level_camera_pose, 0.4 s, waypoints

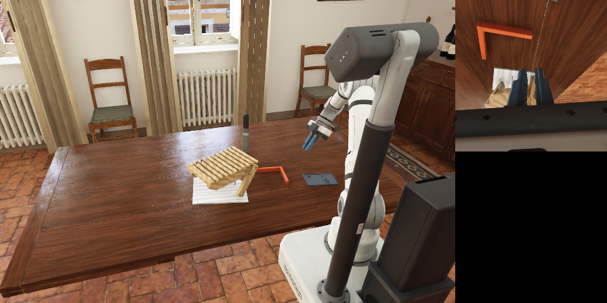R 364 693 1219, -51 83 -25, 44 0 -90, 10. Base. Camera 874, 0 50 86, 100 0 0
R591673555449583475544500410010 B500500500

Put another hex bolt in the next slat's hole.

R611692550427568494508500400010
